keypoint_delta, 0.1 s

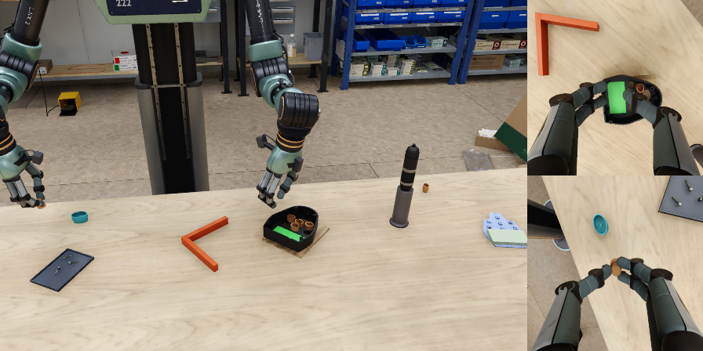R -544 631 921, 21 97 10, -9 12 -99, 5, tips 0 -12 145, 12 10 146, -12 10 147. L 30 605 894, -17 98 10, 68 4 73, 21, tips 0 20 145, 12 -19 147, -12 -18 146. Base. Camera 720, 0 52 85, 100 0 0

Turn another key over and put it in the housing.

R513491492533489501528492514t500506498i500496499m500495498 L499494506466498490461484484t500501500i500501500m500500500 B500500500
